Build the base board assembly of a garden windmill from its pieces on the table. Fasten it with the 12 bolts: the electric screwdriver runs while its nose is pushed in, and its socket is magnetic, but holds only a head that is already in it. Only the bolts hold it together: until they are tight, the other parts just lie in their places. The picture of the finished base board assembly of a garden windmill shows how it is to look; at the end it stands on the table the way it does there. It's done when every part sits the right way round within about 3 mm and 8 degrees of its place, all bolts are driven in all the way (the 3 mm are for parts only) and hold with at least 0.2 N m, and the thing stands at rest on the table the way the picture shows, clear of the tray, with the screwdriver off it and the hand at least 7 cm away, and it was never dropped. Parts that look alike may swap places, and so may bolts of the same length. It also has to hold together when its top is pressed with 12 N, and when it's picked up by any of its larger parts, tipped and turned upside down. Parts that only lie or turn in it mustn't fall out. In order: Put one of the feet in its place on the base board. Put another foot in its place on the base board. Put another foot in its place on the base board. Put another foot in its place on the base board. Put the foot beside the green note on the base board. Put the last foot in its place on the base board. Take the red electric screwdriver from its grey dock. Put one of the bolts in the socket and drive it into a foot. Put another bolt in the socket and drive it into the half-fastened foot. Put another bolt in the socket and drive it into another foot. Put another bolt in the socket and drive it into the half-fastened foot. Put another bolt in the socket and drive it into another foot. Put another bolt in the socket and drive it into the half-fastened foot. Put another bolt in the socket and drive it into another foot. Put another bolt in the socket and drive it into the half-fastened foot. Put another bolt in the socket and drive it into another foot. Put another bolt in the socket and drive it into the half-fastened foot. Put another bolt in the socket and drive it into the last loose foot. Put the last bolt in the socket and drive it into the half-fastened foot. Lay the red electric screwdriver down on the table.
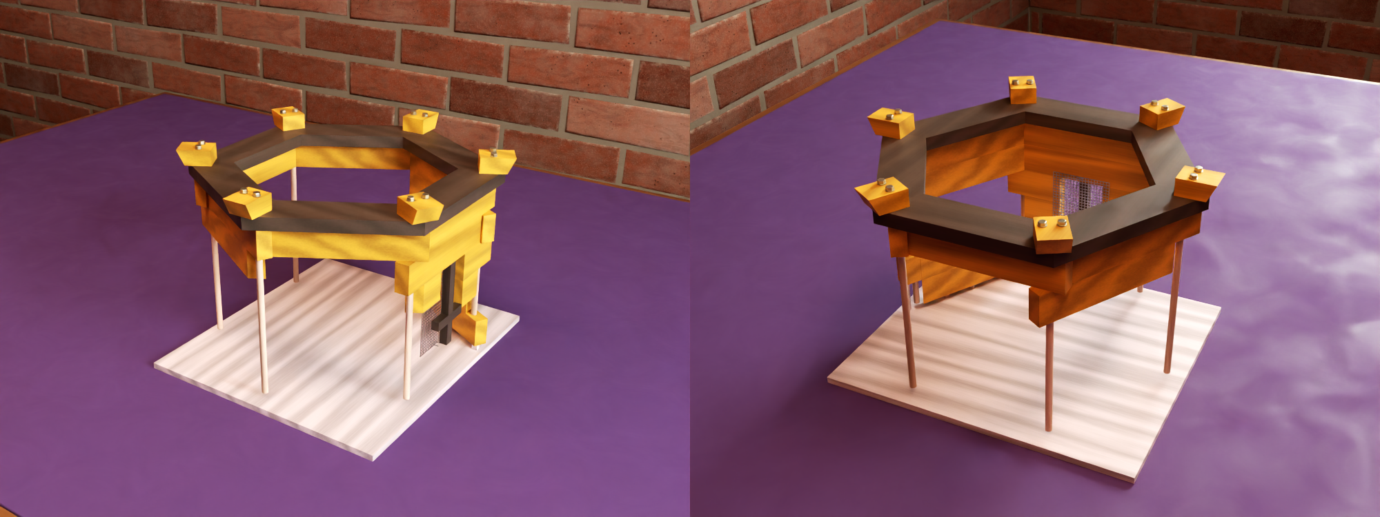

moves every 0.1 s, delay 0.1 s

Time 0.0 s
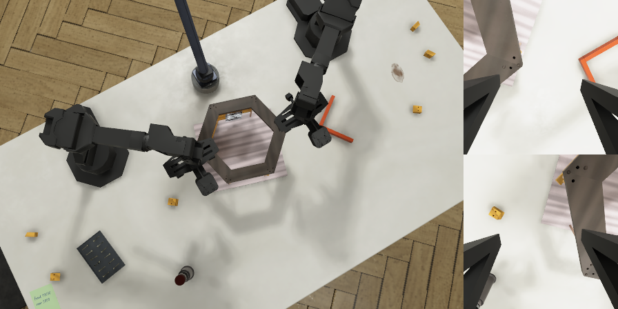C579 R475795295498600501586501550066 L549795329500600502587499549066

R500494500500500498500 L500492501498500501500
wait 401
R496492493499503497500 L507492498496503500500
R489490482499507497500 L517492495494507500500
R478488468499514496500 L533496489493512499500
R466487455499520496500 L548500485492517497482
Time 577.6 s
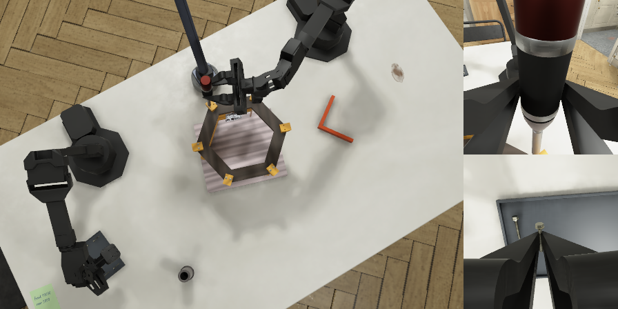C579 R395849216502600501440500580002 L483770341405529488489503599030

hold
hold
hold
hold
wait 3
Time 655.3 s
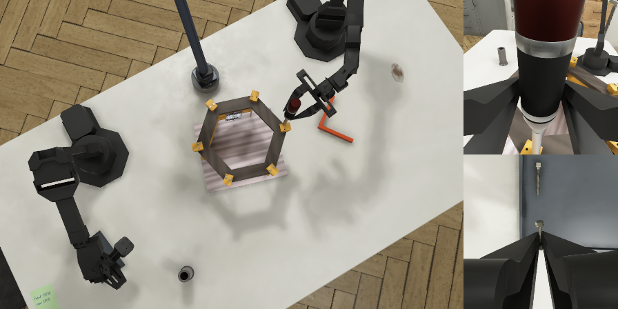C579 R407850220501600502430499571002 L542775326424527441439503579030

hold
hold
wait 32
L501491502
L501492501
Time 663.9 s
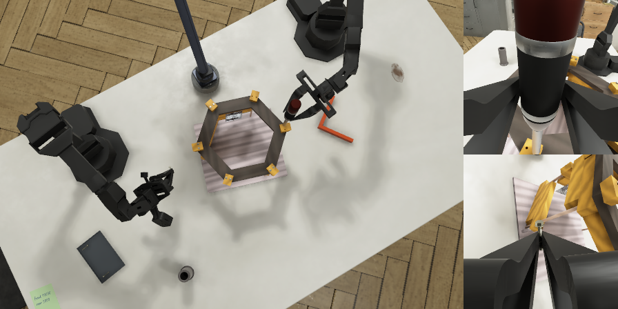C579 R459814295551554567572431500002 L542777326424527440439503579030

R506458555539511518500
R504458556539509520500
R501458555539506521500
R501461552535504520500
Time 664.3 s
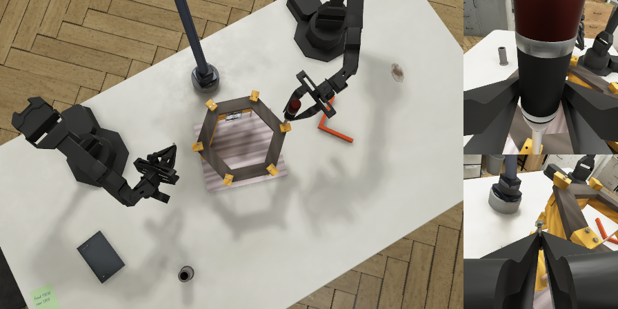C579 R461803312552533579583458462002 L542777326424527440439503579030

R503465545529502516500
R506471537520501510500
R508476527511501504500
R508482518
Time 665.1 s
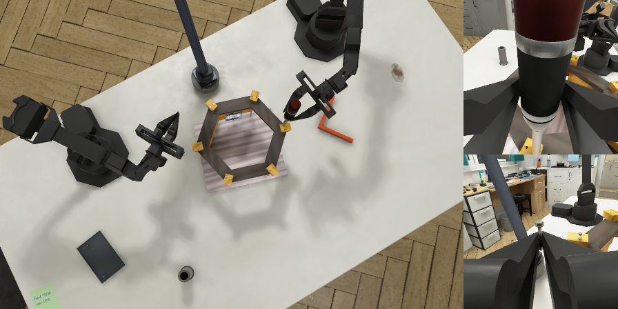C579 R464790331550513586587498450002 L542778326424527440439503579030

hold
hold
L501513500
hold
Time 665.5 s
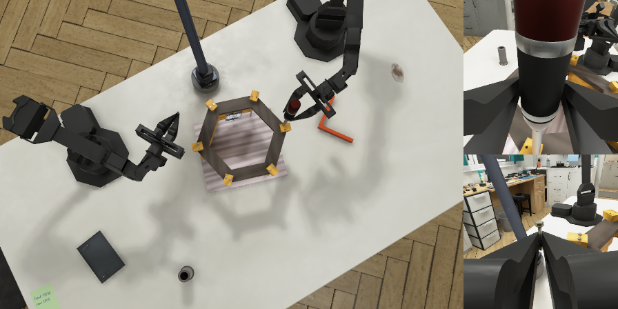C579 R464790331550513586587498450002 L542778326424527440439503579030

hold
hold
L501513499
hold
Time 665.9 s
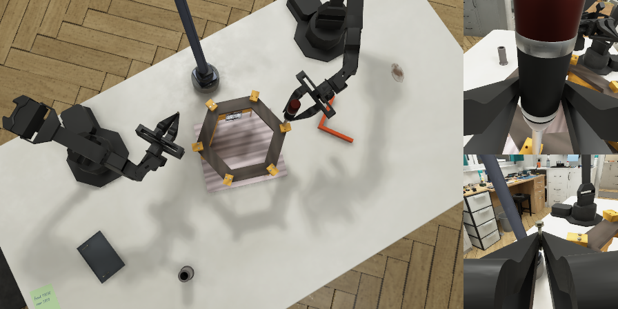C579 R464790331550513586587498450002 L542778326424527441439503579030

hold
L501512500
hold
L501513500
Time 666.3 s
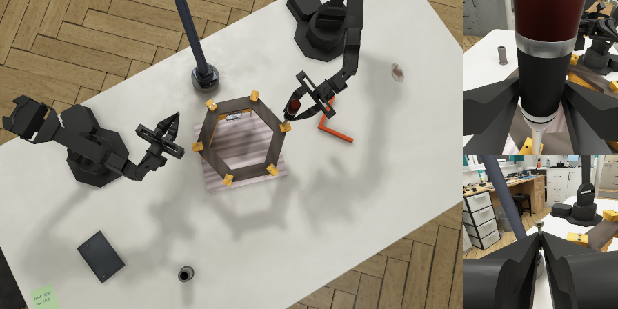C579 R464790331550513586587498450002 L542778326424527441439503579030

L502512500
hold
L502512500
hold
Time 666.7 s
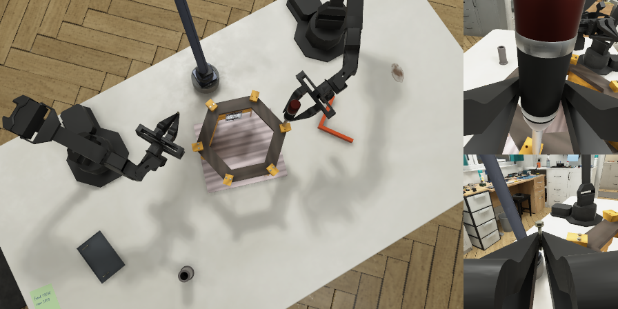C579 R464790331550513586587498450002 L542778326424527441439503579030

L502513501
hold
L502513500
hold
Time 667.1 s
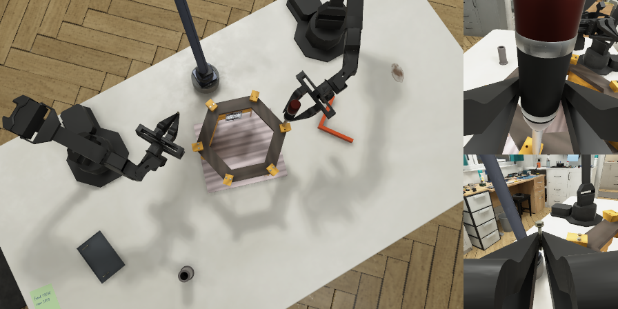C579 R464790331550513586587498450002 L542778326424527440439503579030

hold
hold
L501512500
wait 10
L501509500502500498500
L500492500499498498500
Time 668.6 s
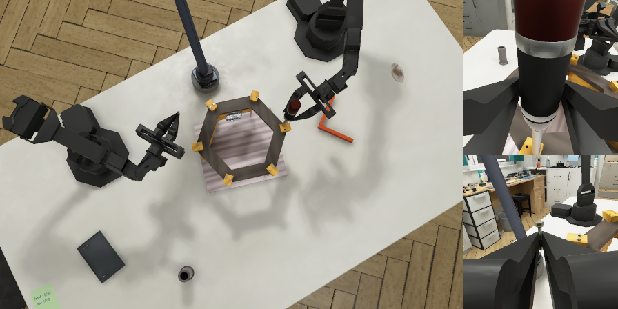C579 R464790331550513586587498450002 L542778326424527440439503579030

L499476500497496499500
L498472500
hold
L499474502
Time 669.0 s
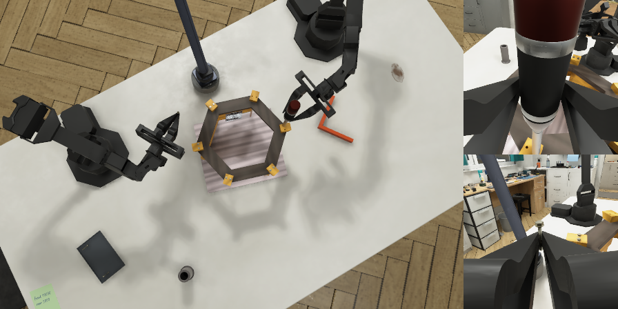C579 R464790331550513586587498450002 L542777326426529439437502577030

L500471503494500502500
L500468504
L500466505
L500463505
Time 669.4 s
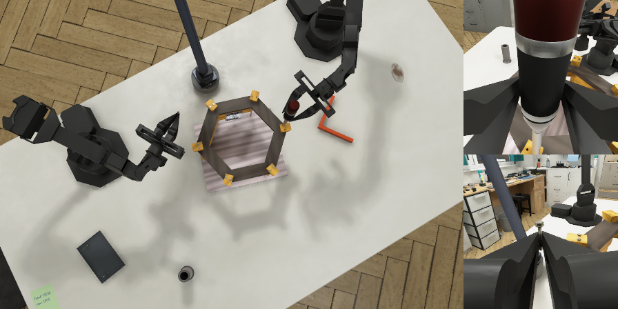C579 R464790331550513586587498450002 L542775325427529439437503577030

L500462506
L500463506
L499465506
L499470505
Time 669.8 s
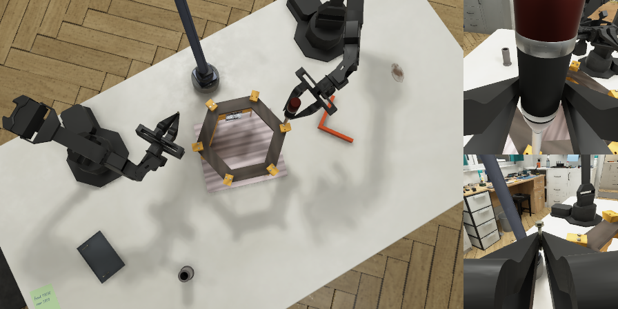C579 R464790331550513586587498450002 L542770326427529439437503577030

L499474505
hold
hold
hold
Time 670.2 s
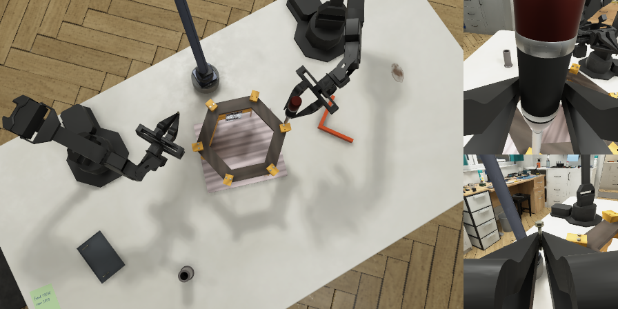C579 R464790331550513586587498450002 L542768326427529438436504577030

hold
hold
hold
hold
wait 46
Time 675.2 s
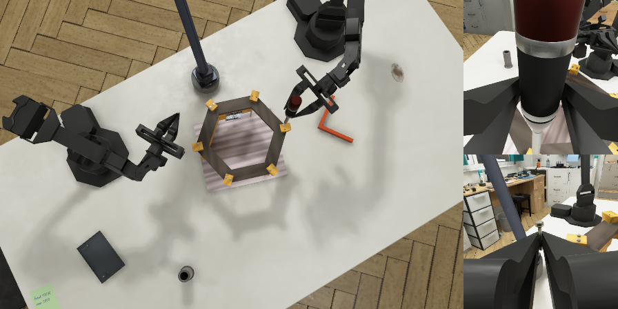C579 R465790331550513586587498450002 L542768326427528438437504577030

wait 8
R501493501500495498500 L496478502496501502500
R501494502499488498500 L491473498497502501500
R501496502499481499500 L479466491498504501500
R501498501499478499500 L465464485499507500500
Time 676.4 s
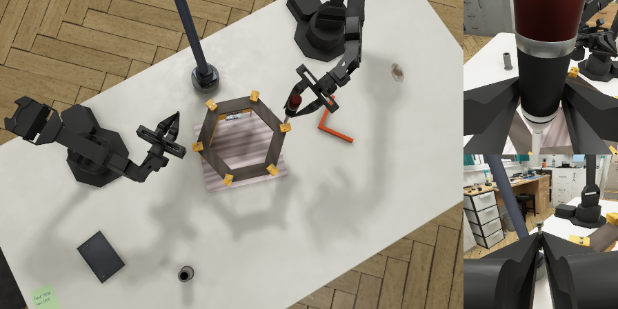C579 R465790332544513589590498456002 L541765325426528439437504578030

R500498499500479500500 L452463482498509500500
R500498498500484499500 L442462482497510500500
R500497498500489499500 L437465484497510500500
L435469488497509501500
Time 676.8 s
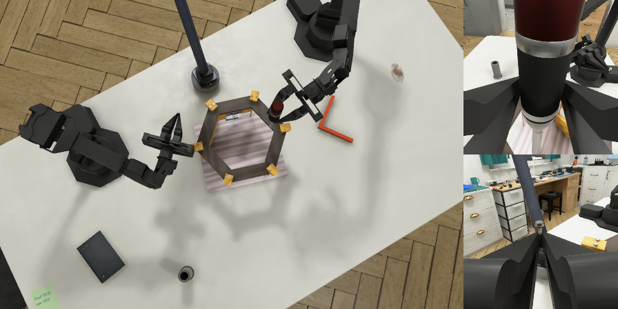C579 R464790331525513596597499475002 L526757319421530446444503583030

L434472492497509501500
L433474496497508501500
L432476501496508502500
L433479506496508502500
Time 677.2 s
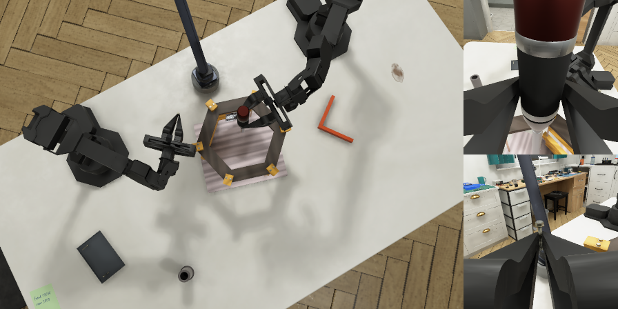C579 R464791331522513597598500478002 L505752315417530454452502588030

L433481511496507503500
L435481515496506504500
L437481519496505505500
L439482522496505505500
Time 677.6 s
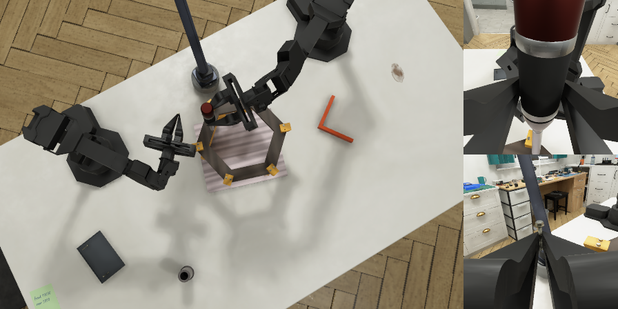C579 R464791331522513597598500478002 L483752318413529460459502591030

L447487524497504504500
L456493523498504503500
L471489523497503504500
L487477523496501505500
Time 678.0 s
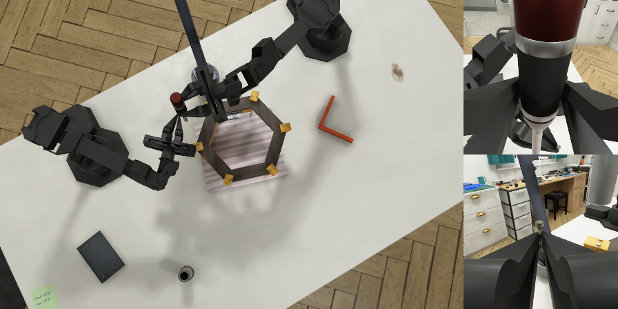C579 R464791331522513597598499478002 L465753325411529465464502593030

L499470520495500506500
L505471517
L508467515
L508468514
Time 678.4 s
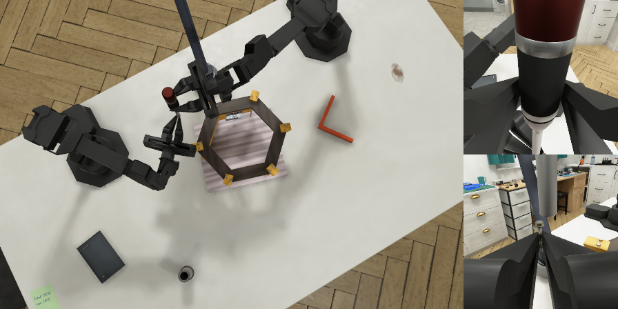C579 R464791331522513597598499478002 L461755328410528466465502594030

hold
L506471512
hold
hold
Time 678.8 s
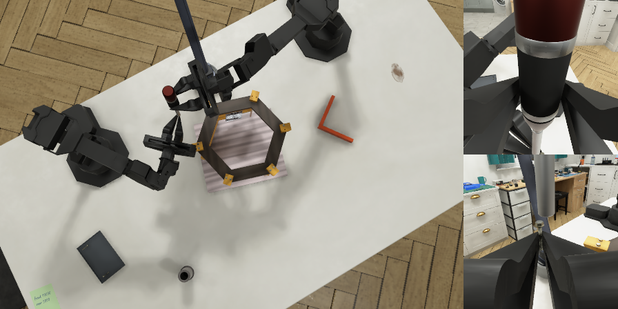C579 R464791331522513597598499478002 L461756329410528465465502594030

hold
L508467511
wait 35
L507468511
L506469511
L506471512
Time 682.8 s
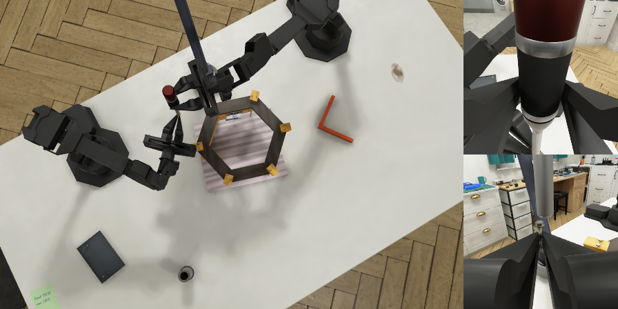C579 R464791331522513597598499478002 L461756329410527465465502593030

L506471513
L506471514
L506470514
L507471513
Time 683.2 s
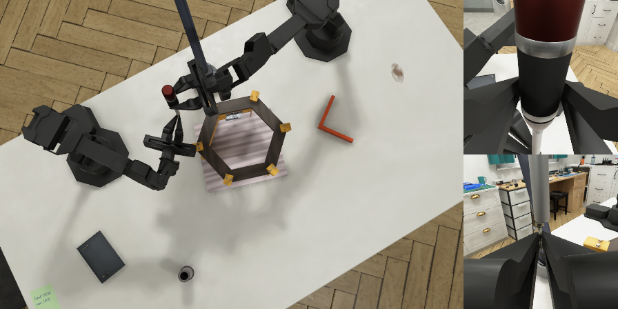C579 R464791331522513597598499478002 L461757330410528465465502594030

L507472511
L508473510
L508472509
L508472509
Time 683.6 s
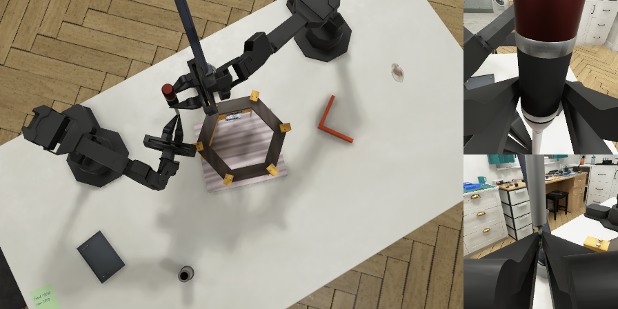C579 R464791331521513597598499478002 L461758331410527466465503594030

L507472509
hold
L506470509
L506470510
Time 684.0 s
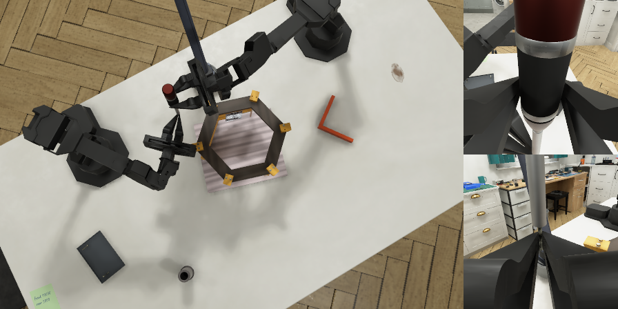C579 R464791331521513597598499479002 L461758331410527465465502594030

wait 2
L505471511
hold
L506472511496500505500
L506473511
L506474510
hold
L506475509
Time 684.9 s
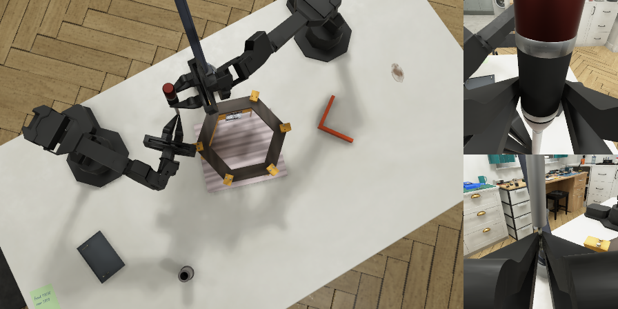C579 R464791331521513597598499479002 L461758332410526465464503593030

hold
hold
L505475509
R501495500
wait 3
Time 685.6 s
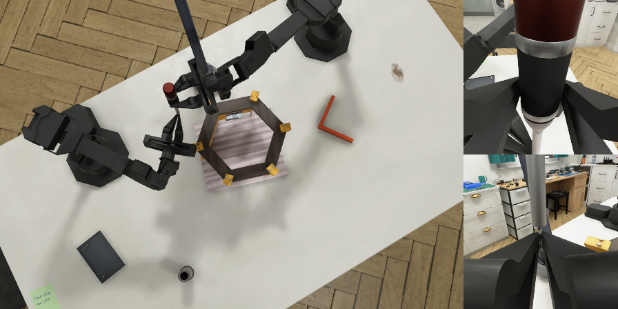C579 R464791331521513597598499479002 L461759332410526465464503593030

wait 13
R501495500500500498515 L505474509
R501495500500500498514 L506471510497500505500
L507468510496500505500
L508467510
R501495499
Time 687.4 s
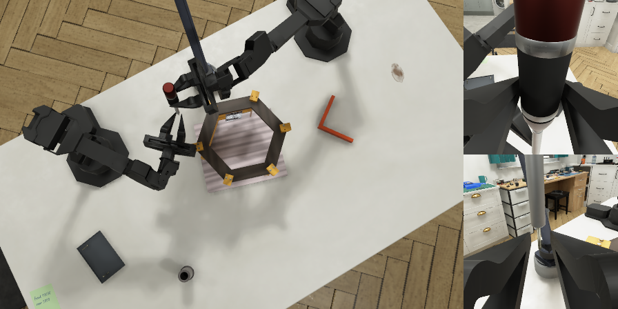C579 R464791331521513597598499479016 L461759332410526465464503593030

R500495494
R500494490
R499494487
R500494485499501498495
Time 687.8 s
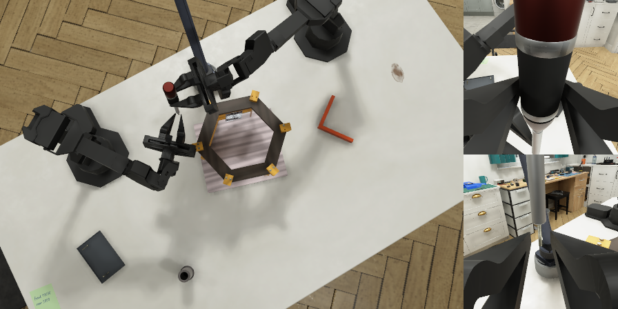C579 R464791330521513597598499479016 L461758332410526465464503593030

R499496479498501498500
R499500470495503499495
R500511457490507501497
R501522446485512503504
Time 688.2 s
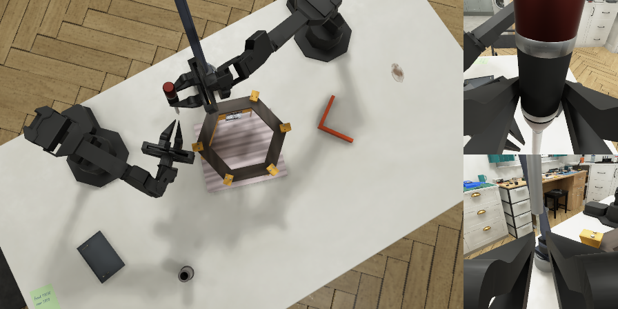C579 R463791325522515596598499478009 L461758332410526465464503593030

R500531440482515505500
R497536437480516506500
R492538438479516507500
R487538439478515508500
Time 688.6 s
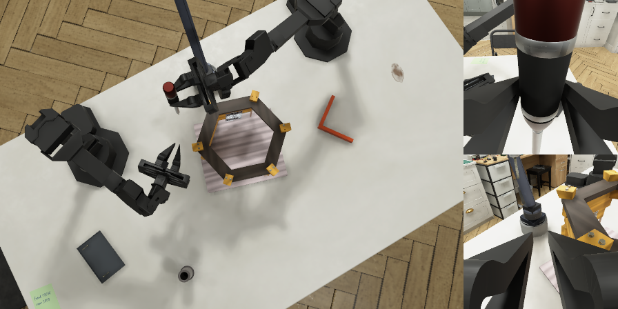C579 R463800307534532588593501464013 L461758332410526465464503593030

R481537440478515509500
R475536440479514510500 L509467507
R468535440480514510500 L513461503496499504500
R462535441481513511500 L521455497496498504500
